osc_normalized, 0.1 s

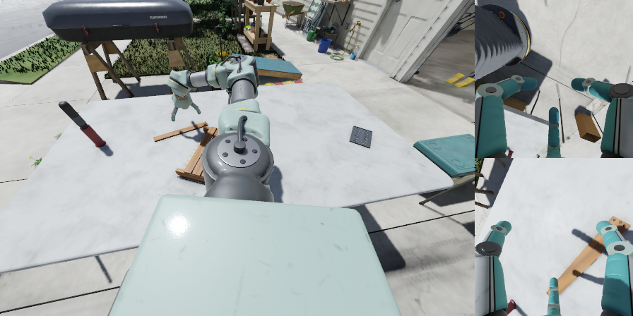R 379 -792 861, 29 -48 -83, -43 70 -56, 142, tips 0 -80 147, 70 40 147, -69 40 146. L 442 328 1031, 0 0 -100, 26 97 0, 60, tips 0 38 139, 33 -19 140, -32 -19 139. Base. Head -85 50. Camera 31 -78 1349, 5 -63 -77, -100 -9 0

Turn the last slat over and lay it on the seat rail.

[-0.062, 0.012, -0.005, 0.085, 0.057, 0.000, -0.87, 0.000, -0.020, 0.002, -0.016, -0.005, 0.008, 0.023, -0.012, 0.008, 0.000, 0.000, 0.000, 0.000, 0.000, 0.000, 0.15, 0.000, 0.000, 0.000, 0.000, 0.000, 0.000, 0.000, 0.000, 0.000, 0.000, 0.000, 0.000, 0.000, 0.000]
